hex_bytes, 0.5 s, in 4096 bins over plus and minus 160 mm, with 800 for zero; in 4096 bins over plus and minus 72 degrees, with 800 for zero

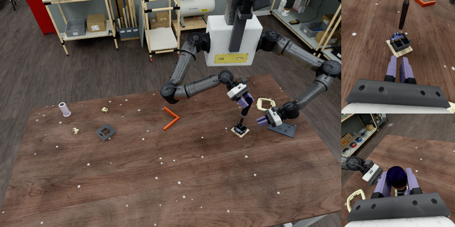R 376 814 779, 59 42 -68, -75 0 -66, 37. L 494 995 794, -87 49 -10, -11 1 99, 12. Base. Camera 1824, -2 75 66, 100 2 0

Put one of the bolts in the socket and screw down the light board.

73681784D800800800FD38FD806833781800847DEA800800800
